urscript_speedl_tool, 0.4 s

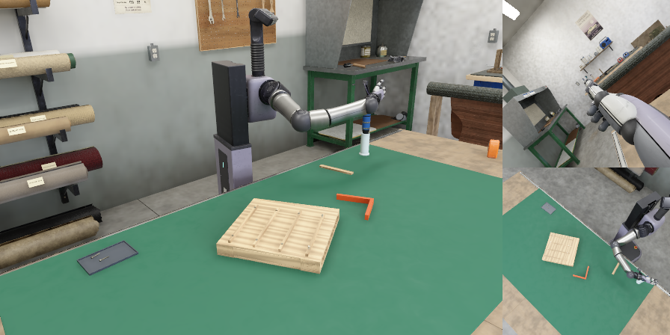R 527 348 1803, -23 -8 97, 97 -3 23, 0, tips 54 80 67, 19 68 88, 4 70 93, -11 66 89. Base. Camera 654, -2 37 93, 100 4 0

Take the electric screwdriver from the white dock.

speedl(in_tool([-0.161, -0.012, -0.001, 0.00, 0.00, 0.00]), a=5)
rq_move(253)
set_thumb([0.000, 0.000, 0.000])
set_index([0.000, 0.000, 0.000])
set_middle([0.000, 0.000, 0.000])
set_ring([0.000, 0.000, 0.000])
set_base([0.000, 0.000, 0.000])
